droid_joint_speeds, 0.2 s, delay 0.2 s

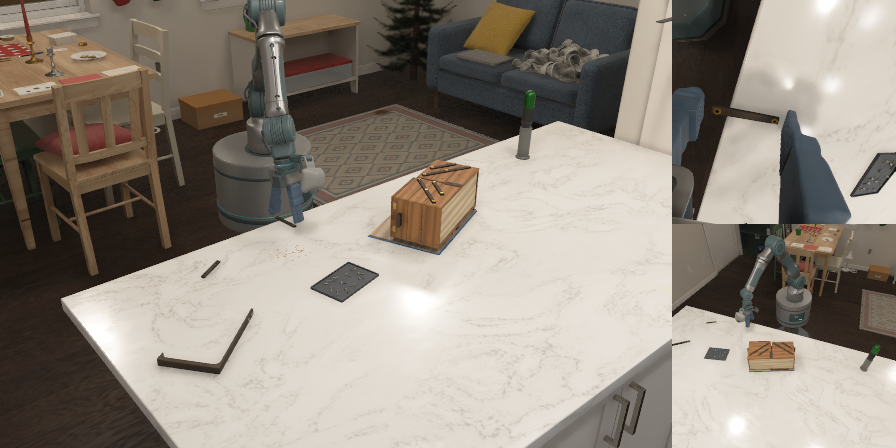R joints 60 29 113 17 28 40, 335 -452 787, 21 -9 -97, 89 -38 23, 85. Torso joints 34. Base. Camera 1062 -2003 1674, -32 82 -47, 93 36 -1

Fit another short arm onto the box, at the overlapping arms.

[0.00, 0.03, 0.02, 0.03, -0.08, -0.01, 0.06, 0.000, 0.000, 0.000, 0.00]
